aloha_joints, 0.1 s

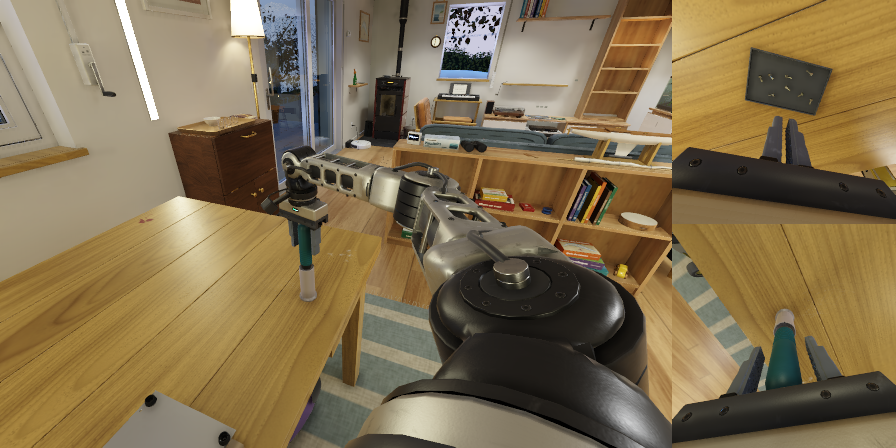R joints 67 66 -63 61 -100 91 -93, 461 -541 168, -1 1 -100, 100 -8 -1, 55. L joints 55 71 -65 86 -100 81 -8, 430 448 108, 0 0 -100, -36 -93 0, 7. Torso joints 430. Base. Head -58 30. Camera 87 -77 568, 45 -74 -50, -85 -52 0
[0.963, 1.232, -1.136, 1.501, -1.750, 1.415, -0.134, 0.06, 1.163, 1.152, -1.098, 1.064, -1.749, 1.582, -1.619, 0.50, 0.430, 0.000, 0.000, 0.000, -1.021, 0.523]

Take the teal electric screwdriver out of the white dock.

[0.963, 1.233, -1.136, 1.501, -1.750, 1.415, -0.133, 0.08, 1.162, 1.153, -1.098, 1.065, -1.748, 1.580, -1.619, 0.50, 0.430, 0.000, 0.000, 0.000, -1.020, 0.524]
